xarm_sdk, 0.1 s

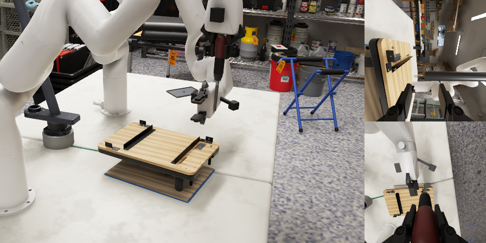R 509 72 364, 1 -1 -100, 97 -26 1, 34. L 457 61 173, -13 -99 -2, -2 -1 100, 50. Camera 670 -1010 610, -22 89 -40, 96 26 5
right.set_servo_cartesian([509.5, 72.2, 363.8, 179.2, 0.2, 75.0])
right.set_gripper_position(321)
left.set_servo_cartesian([457.2, 61.4, 172.6, 90.9, -0.9, -7.6])
left.set_gripper_position(474)

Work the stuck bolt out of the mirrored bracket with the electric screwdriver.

right.set_servo_cartesian([508.6, 71.3, 364.7, 179.2, 0.2, 81.5])
right.set_gripper_position(0)
